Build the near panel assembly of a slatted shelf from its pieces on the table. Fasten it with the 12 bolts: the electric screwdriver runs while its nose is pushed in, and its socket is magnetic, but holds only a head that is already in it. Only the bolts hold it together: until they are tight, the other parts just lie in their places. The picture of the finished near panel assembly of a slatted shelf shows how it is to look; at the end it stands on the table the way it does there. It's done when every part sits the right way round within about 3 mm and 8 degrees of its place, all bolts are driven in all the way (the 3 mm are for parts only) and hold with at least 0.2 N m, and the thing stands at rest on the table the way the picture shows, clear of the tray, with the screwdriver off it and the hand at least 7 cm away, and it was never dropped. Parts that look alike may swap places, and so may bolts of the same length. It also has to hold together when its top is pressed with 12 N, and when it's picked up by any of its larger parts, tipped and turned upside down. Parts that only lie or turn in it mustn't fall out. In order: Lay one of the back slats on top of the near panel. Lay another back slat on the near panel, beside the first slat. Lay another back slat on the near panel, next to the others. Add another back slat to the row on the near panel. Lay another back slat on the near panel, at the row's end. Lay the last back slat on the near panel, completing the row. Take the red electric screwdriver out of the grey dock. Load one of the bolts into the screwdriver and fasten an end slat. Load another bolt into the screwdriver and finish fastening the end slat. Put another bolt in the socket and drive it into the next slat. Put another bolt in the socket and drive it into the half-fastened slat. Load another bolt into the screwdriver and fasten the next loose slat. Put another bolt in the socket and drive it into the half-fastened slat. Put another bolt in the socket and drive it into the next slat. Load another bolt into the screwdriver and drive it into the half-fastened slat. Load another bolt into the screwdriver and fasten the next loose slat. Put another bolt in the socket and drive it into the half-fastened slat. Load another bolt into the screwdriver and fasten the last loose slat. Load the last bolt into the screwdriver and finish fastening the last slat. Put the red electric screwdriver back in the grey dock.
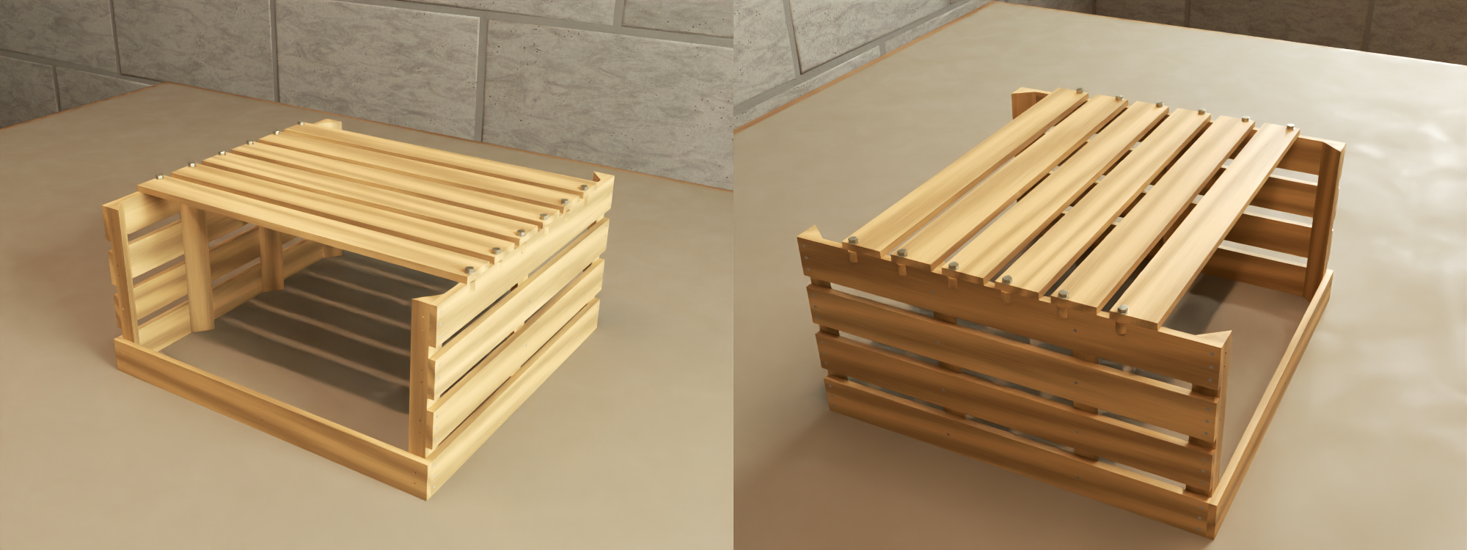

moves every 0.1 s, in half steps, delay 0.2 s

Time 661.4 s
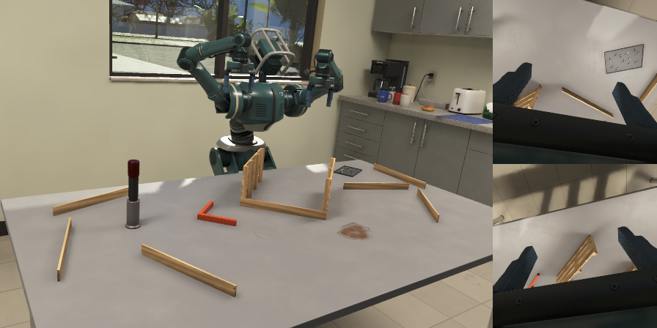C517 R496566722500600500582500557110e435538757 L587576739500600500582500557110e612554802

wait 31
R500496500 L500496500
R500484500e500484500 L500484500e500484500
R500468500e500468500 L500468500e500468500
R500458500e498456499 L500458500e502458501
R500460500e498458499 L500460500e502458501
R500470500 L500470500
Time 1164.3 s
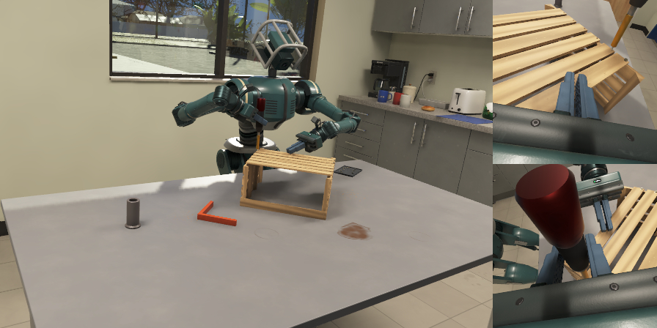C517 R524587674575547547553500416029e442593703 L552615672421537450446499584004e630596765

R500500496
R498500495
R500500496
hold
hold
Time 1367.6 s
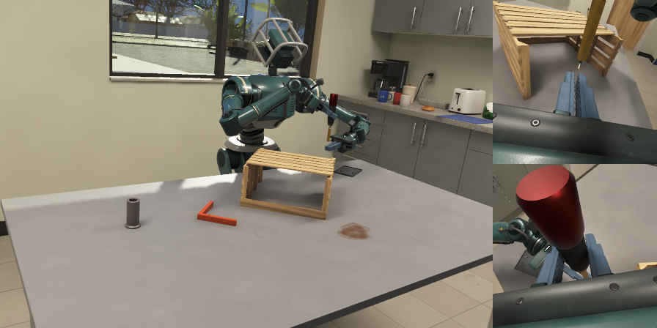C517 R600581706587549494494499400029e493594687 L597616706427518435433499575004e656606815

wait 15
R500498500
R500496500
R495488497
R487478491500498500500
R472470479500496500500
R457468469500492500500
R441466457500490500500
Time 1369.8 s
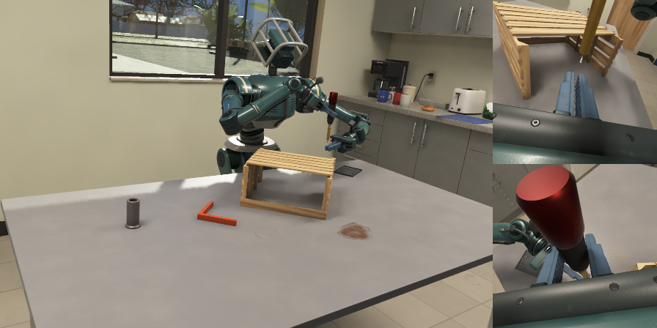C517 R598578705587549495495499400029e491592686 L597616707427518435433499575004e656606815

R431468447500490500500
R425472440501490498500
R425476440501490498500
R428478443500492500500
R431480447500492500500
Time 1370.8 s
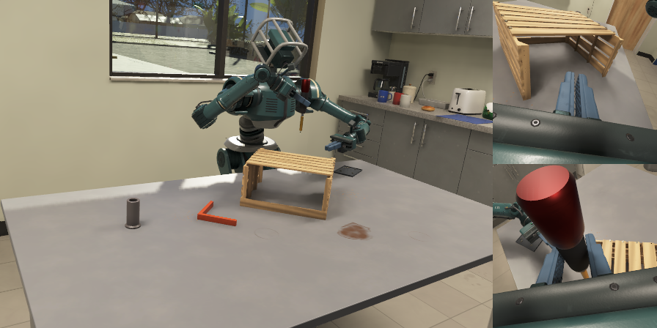C517 R562566677587548510512499401029e461590691 L597616706427518435433499575004e656606815

R424508446500492500500
R427512445500492500500
R430514444500492500500
R428516443500490500500
R424520441502490501500
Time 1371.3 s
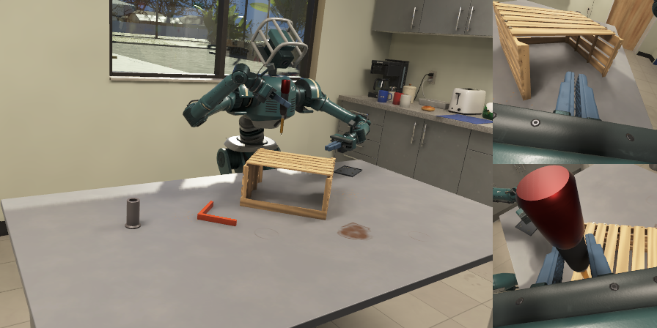C517 R542568662586548516518499402029e454589695 L597616706427518435433499575004e656606815

R430526444502490501500
R440532449499490502500
R455532461499492502500
R467526477
R480518487500498500500
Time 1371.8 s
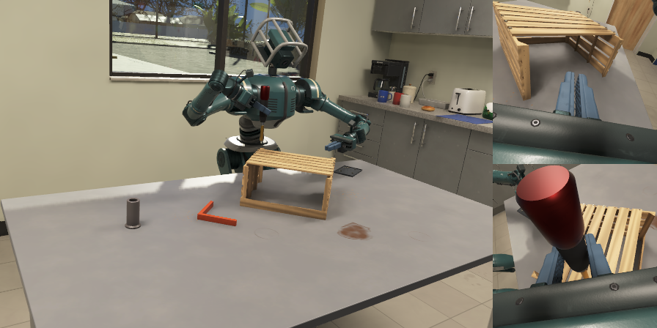C517 R524575647585548524528499404029e455588694 L597616706427518435433499575004e656606815

R492510494500498500500
R499502497
hold
hold
hold
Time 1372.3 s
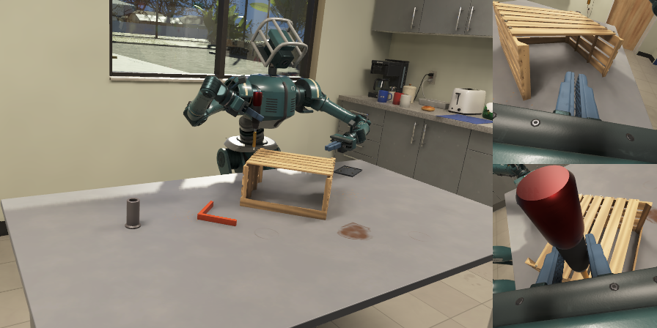C517 R520578644584548526529499404029e455589694 L597616706427518435433499575004e656606815

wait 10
R499500502
R501504507 L496500500
R501508516 L488498496
R500516527 L471494490500502500500
R496522534 L455488484500504500500
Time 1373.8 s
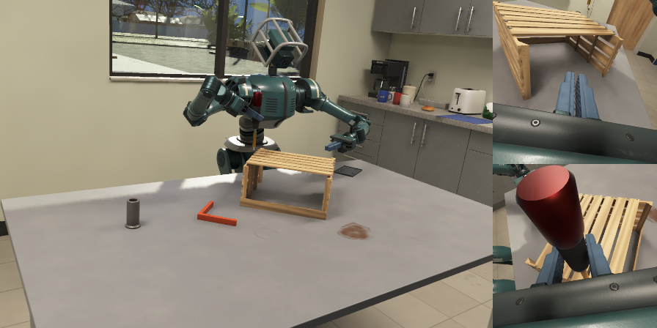C517 R520579645584548525529499404029e454590695 L596617706427518435433499575004e656606814

R496524534 L437482474501506498500
R497522528 L427478467501506498500
R499516515 L422478467500506500500e488472431
R501510507 L422476469500506500500
R501506503 L422478467501504498500
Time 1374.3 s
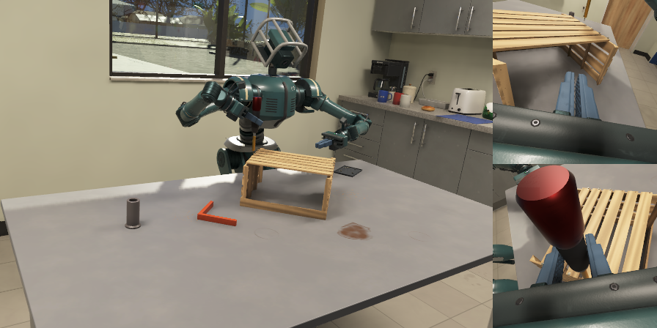C517 R520585653584548525529499404029e445592701 L581612700424519438437499578004e654602800

R499504502 L423482465501504498500
R497504501 L425484466500504500500
R497504501 L426484469500504500500
L422484467501504498500
L422486465501506498500
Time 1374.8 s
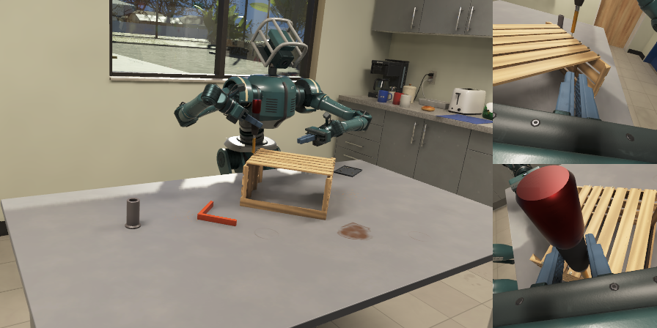C517 R520586654584547525529499404029e444592702 L560607691421519442440499580004e646594782

L417494465500506500500
L416504466500506500500
L425514466501504498500
L439522469501504498500
L459524479
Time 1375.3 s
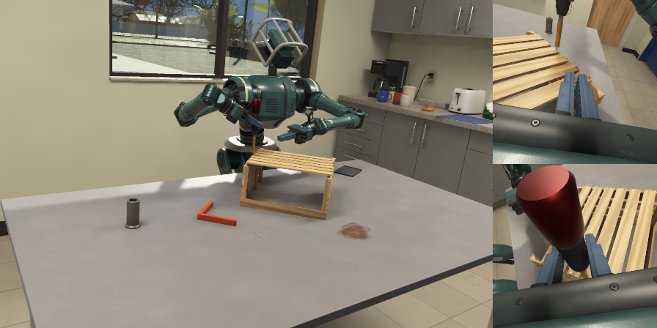C517 R520586654585547525529499404029e444592702 L538606682418520446445499584004e631592766

L476522490500502500500
L491514495
L496508498
hold
hold
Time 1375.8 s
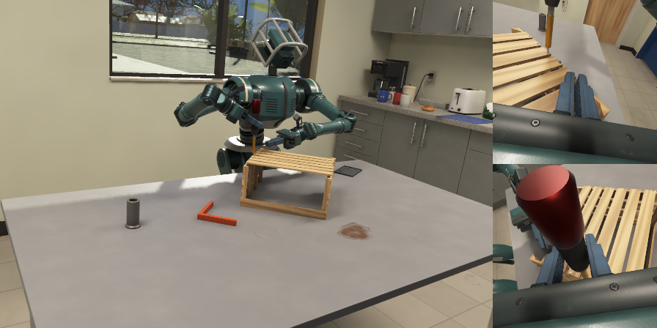C517 R520586654585547525529499404029e444592702 L530611678417521448447499585004e625596762

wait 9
R500502500
hold
R498502499501500503500
hold
R498498499
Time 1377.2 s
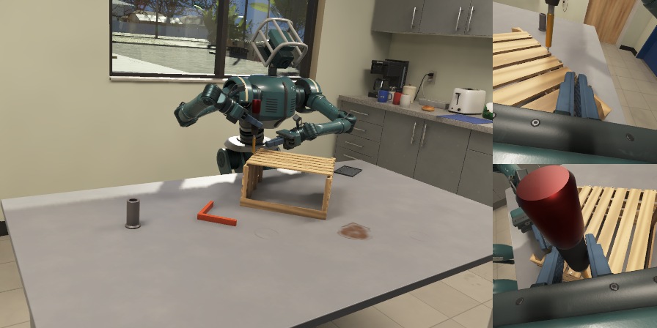C517 R520587654584548525529499404029e444592701 L530611678417521448447499585004e625596762

hold
R500498500
hold
hold
R502500501
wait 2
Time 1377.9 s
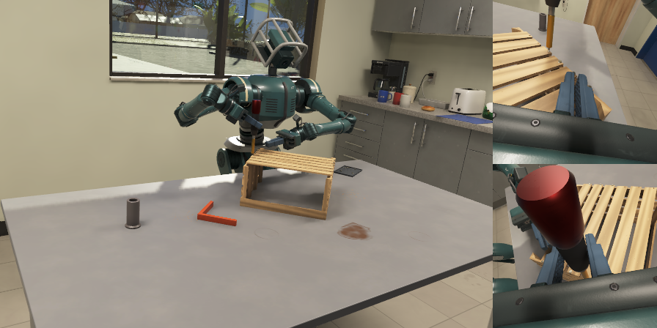C517 R520587654584548525529499404029e444592701 L530611678417521448447499585004e625596762

hold
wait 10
R499500502
R500500504
R500502504
R501502503
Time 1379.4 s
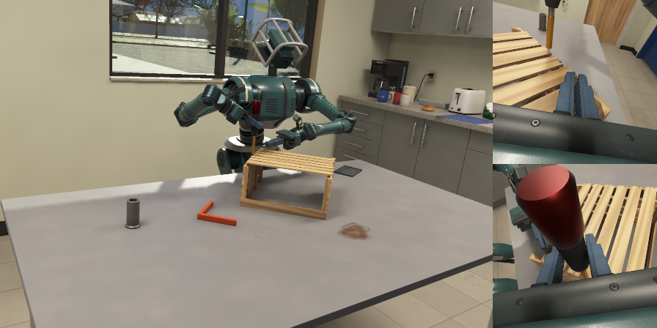C517 R520587654584548525529499404029e444592702 L530611677417521448447499585004e625596762

R501502503
R502502501
R500504500
hold
R500506500
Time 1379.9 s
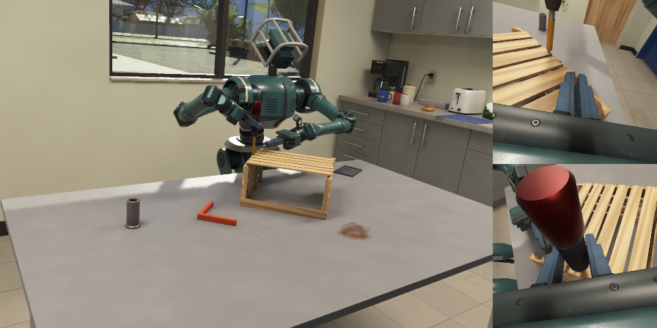C517 R520588654584548525529499404029e444592702 L530611678417521448447499585004e625596762

R500508500
hold
hold
R500508500
hold
hold
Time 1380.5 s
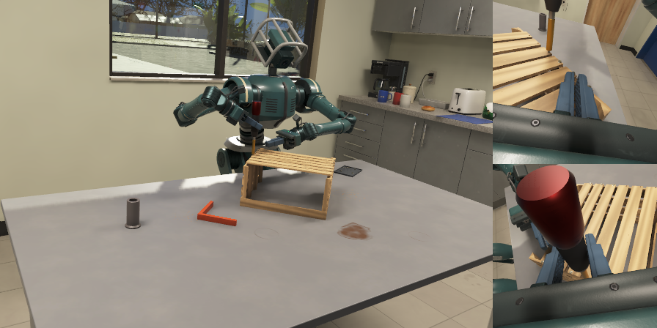C517 R520588654584548525529499404029e443592702 L530611678417521448447499585004e625596762

R498508499
hold
hold
hold
R501508498
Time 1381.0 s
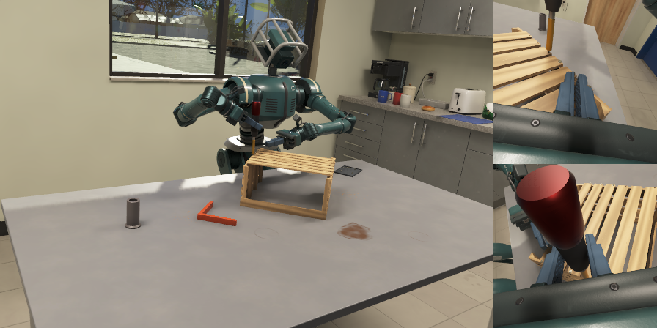C517 R520588654584548525529498404029e443592702 L530611678417521448447499585004e625596762

hold
hold
R500508500
hold
R501510498
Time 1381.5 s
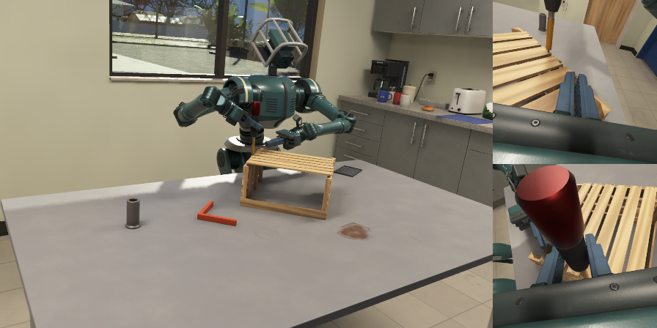C517 R520588654584548525529498404029e443592702 L530611678417521448447499585004e625596762

hold
hold
hold
hold
hold
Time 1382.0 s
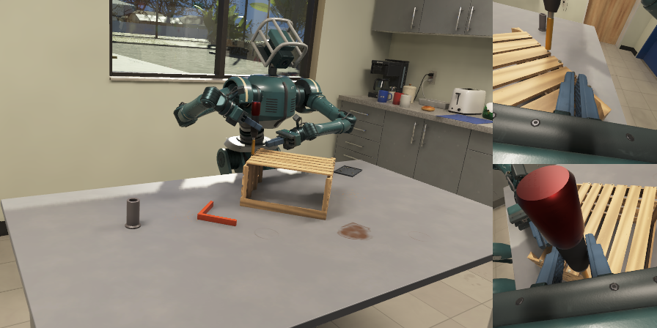C517 R520589654584548525529498404029e444593702 L530611678417521448447499585004e625596762

hold
hold
hold
hold
hold
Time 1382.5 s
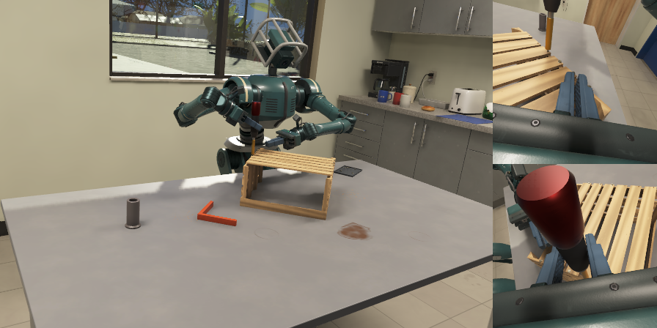C517 R520589654584548525529498404029e444593702 L530611678417521448447499585004e625596762

hold
hold
R501510503
hold
hold
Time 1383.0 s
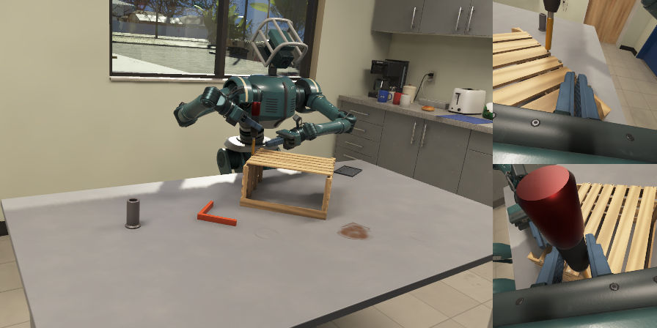C517 R520589654584548525529498404029e444593702 L530611678417521448447499585004e625596762

hold
hold
R500510500
hold
R500500500500500500500
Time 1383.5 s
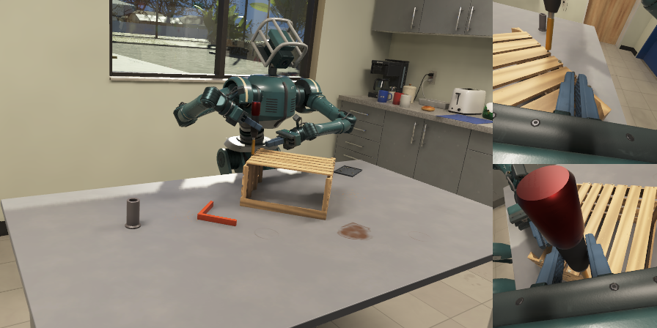C517 R520589654584548525529498404029e443593702 L530611678417521448447499585004e625596762

R500500500502500501500
hold
hold
hold
hold
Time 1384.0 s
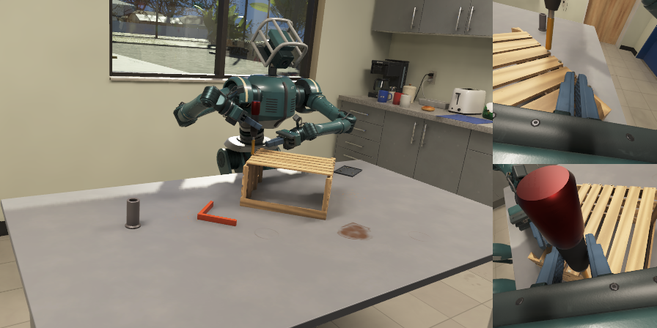C517 R519588654584547525529498404029e444592702 L530611678417521448447499585004e625596762

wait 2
R504504502
hold
R502502501502498501500
R502500501
R501500503502500501500
R501496503
R501494503
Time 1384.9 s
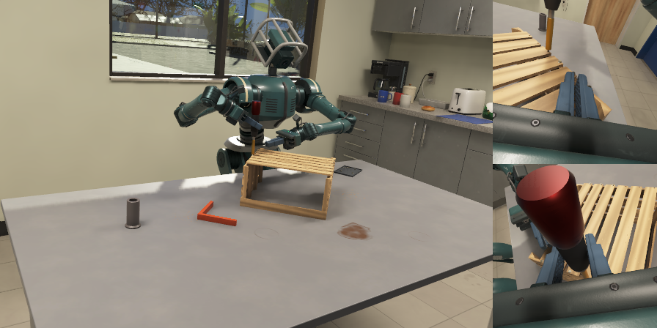C517 R520588654584548526530499405029e444592702 L530611678417521448447499585004e625596762

R501494503
hold
hold
hold
R500498500
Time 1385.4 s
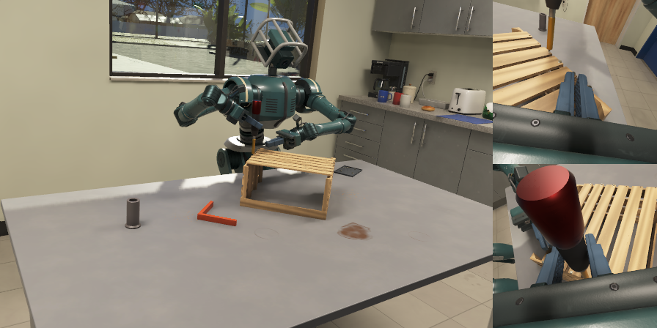C517 R520587654584548526529499404029e444592702 L530611678417521448447499585004e625596762

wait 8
R500500500
hold
R501502498
R500502500
R500502500
R500502500
R500504500
R500506500
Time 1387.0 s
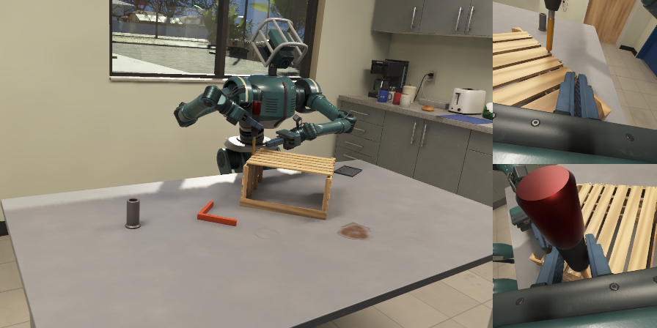C517 R520588654584548525529499404029e444592702 L530611678417521448447499585004e625596762

R500508500
R500508500
hold
hold
hold
R500508500
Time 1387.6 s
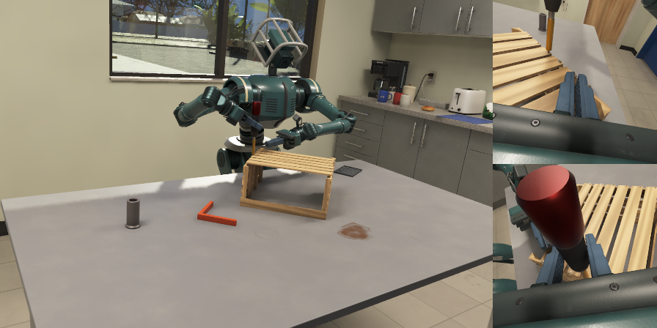C517 R520588654584547525529499404029e444593702 L530611678417521448447499585004e625596762

hold
hold
hold
R500508500
hold
hold
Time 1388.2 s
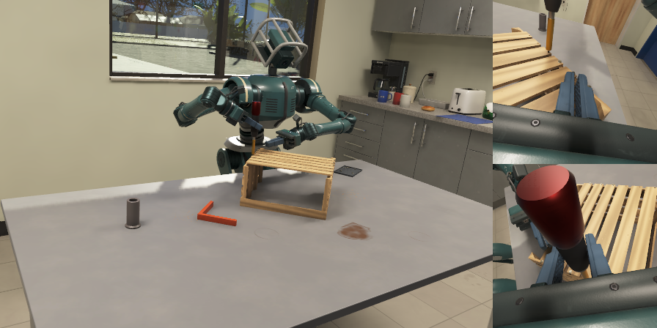C517 R520588654584548525529499404029e443592702 L530611678417521448447499585004e625596762

hold
hold
R500508500
hold
R501508498
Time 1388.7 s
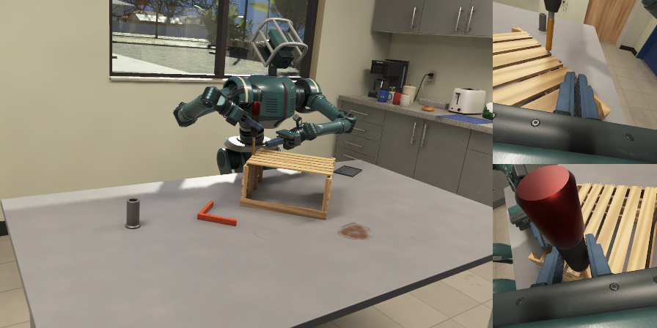C517 R520589654584547525529498404029e443593702 L530611678417521448447499585004e625596762

hold
hold
hold
hold
hold
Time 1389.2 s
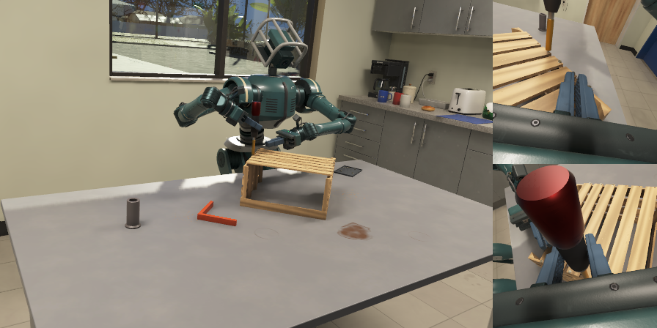C517 R520589654584547525529499404029e444593702 L530611678417521448447499585004e625596762

R500508500
hold
R500508500
hold
hold
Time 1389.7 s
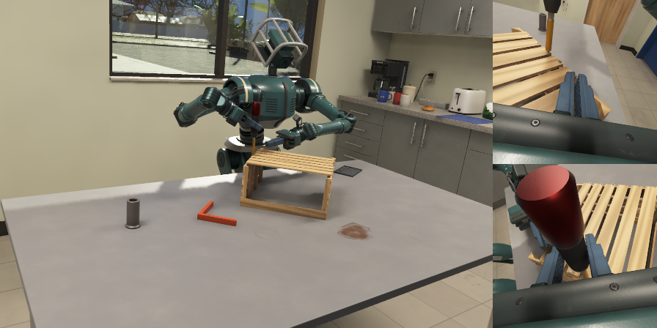C517 R520589654584547525529499404029e444593702 L530611678417521448447499585004e625596762

hold
R500508500
hold
R501508498
R501510498
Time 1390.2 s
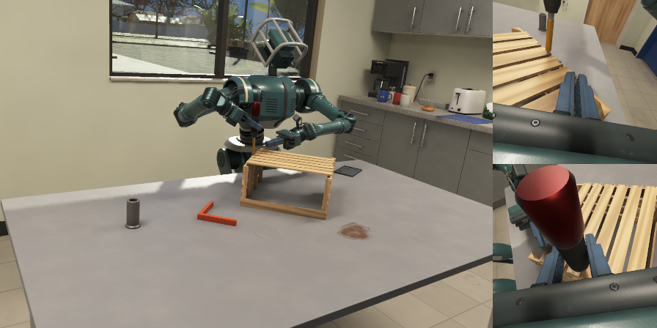C517 R520589654584547525529499404029e444593702 L530611678417521448447499585004e625596762

hold
hold
hold
R500510500
hold
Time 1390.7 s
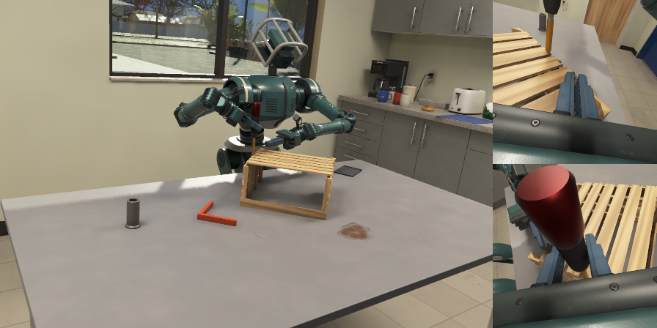C517 R520589654584547525529499404029e444593702 L530611678417521448447499585004e625596762

hold
hold
hold
L499504497
R500510500 L501508498
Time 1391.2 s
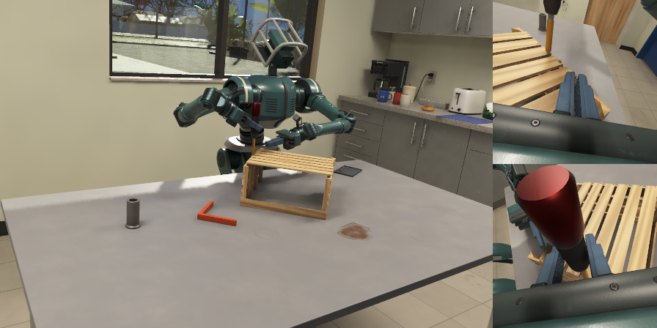C517 R520589654584547525529499404029e444593702 L530611678417521448447499585004e625596762

L500508500
L500508500
L500510500
L500510500
L500510500
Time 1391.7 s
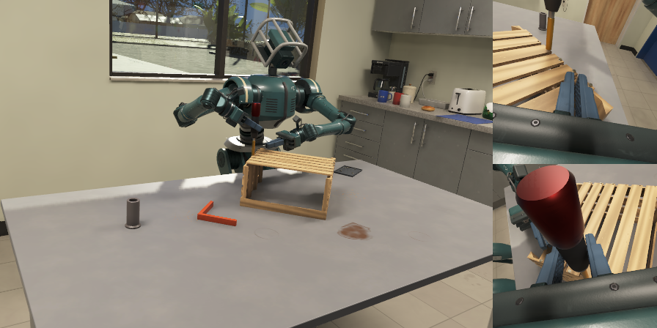C517 R520590654584547525529499404029e443593702 L530613678417521448447499585004e624598763

L500508500
R500510500 L501506498
L499506497
L498506499
hold
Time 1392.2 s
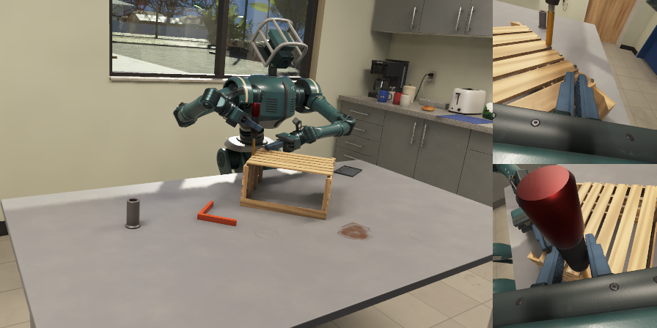C517 R520590654584547525529499404029e443593703 L531615678417521448447499585004e624600763

L500508500
hold
hold
hold
hold
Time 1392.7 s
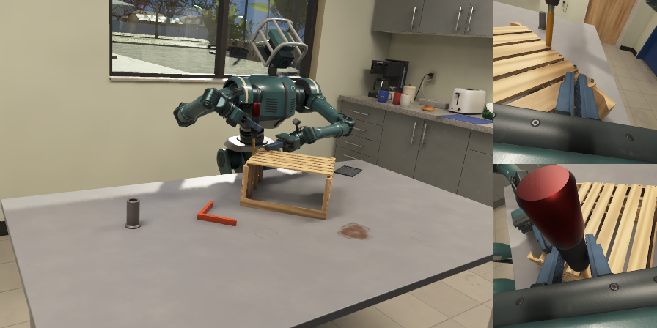C517 R520590654584547525529498404029e443593703 L530615678417520448447499585004e624600763

hold
R498508499
hold
hold
hold
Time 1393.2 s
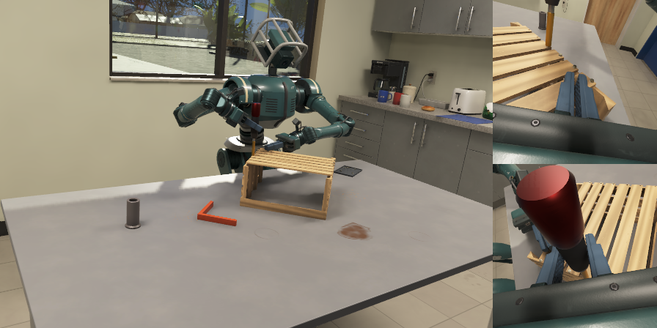C517 R520590654585547525529498404029e443593703 L530615678417520448447499585004e624601763

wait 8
R500508500
R500506500501498503500
R500502500501494503500
R500500500503492504500
R499498502501490503500
R499492502502492501500
R498482499
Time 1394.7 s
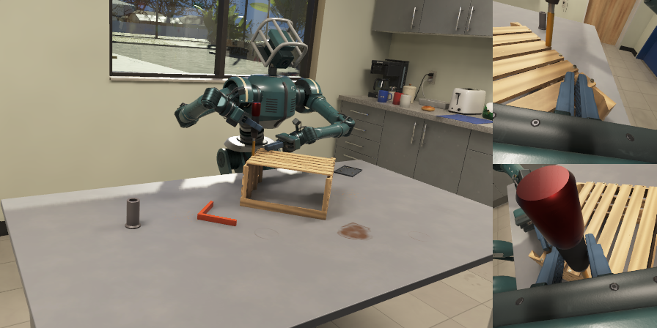C517 R520589654583548529534499406029e446593700 L530615678417520448447499585004e624601763

R498476499
R500480500
R503486499
hold
hold
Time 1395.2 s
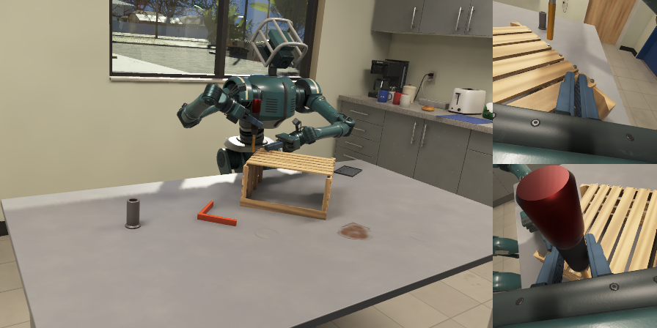C517 R520585654582548531536500407029e448592699 L530615678417520448447499585004e624600763

R498498499
hold
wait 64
R500498500
R502494501 L500504500
R504488505497502501500 L502498501
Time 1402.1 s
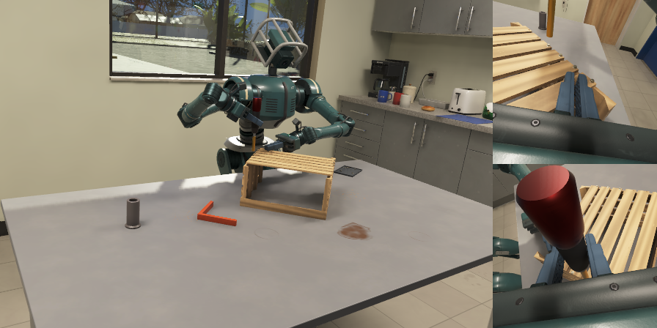C517 R520585654582548531536500407029e448592699 L530615678417520448447499585004e624601763

R512482511496506503500 L505486503
R521474520495508502500 L517472506501502503504
R536472532492512503500 L537466516502504505500
R549472541490514502500 L555468524503506508500
R561476547490512502500 L570472531503508508500
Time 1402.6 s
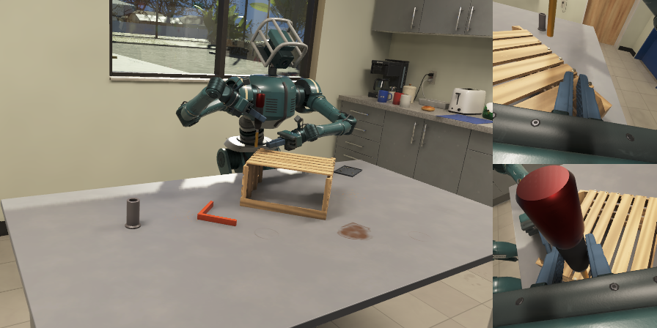C517 R525580658583551524530496405029e446591700 L534610679416519449448498585007e627598765

R569478551490510502500 L576482536504510509500
R574478553493508501500 L576488541504508509500
R575480556494506499500 L577496546504508506500
R574482558495504497500 L585500550505508503500
R573486555496502498500 L591504551507506499500
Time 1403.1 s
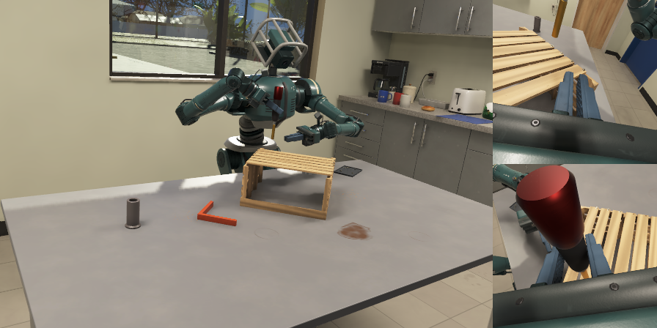C517 R543574672584553512522489403029e448590699 L554606689412515456454491589007e640604778

R569490553496500498500 L592508553512502490500
R568492552 L588516556514498480500
R568494552500500496500 L582522555518496473500e552438560
R571498550500502496500 L580528554523494467500
R574502549502504496500 L582526555525492464500
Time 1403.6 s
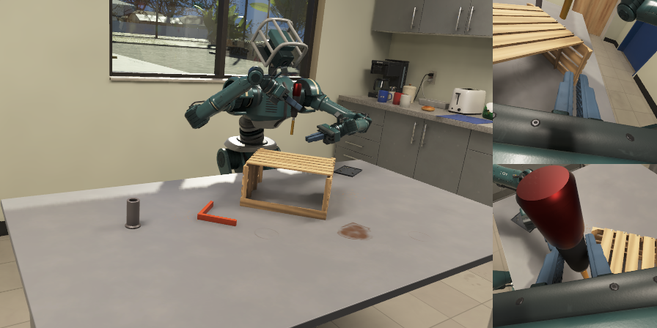C517 R562572687585552510520486403029e460591692 L578609704414531459453487587007e653596795

R577504548504504497500 L582528560526490462500
R579506547504506497500 L580532559526488462500
R578510544506510496500 L578536558526488462500
R579514538509516496500 L576538559528488463500
R577520530510520498500 L575540560530488464500
